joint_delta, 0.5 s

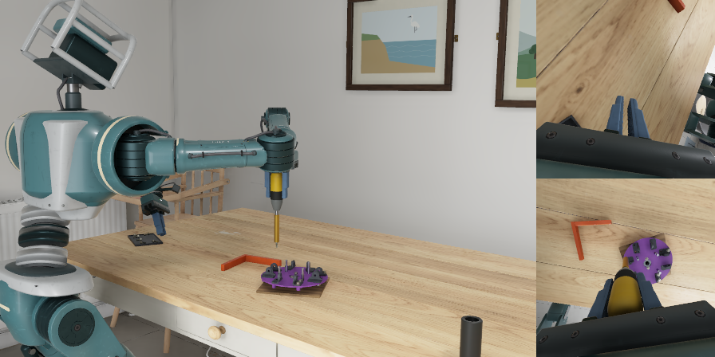R joints 91 42 -79 88 -90 101 22, 515 -225 244, 1 1 -100, 41 -91 0, 36. L joints 46 43 -42 70 91 -95 131, 488 271 61, -18 -54 -82, -85 -33 40, 9. Torso joints 370. Base. Camera -783 -1405 543, 72 68 -14, 68 -73 0

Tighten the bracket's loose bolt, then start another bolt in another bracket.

R487568499392473487321464 L519572468498340532685501 B500500500
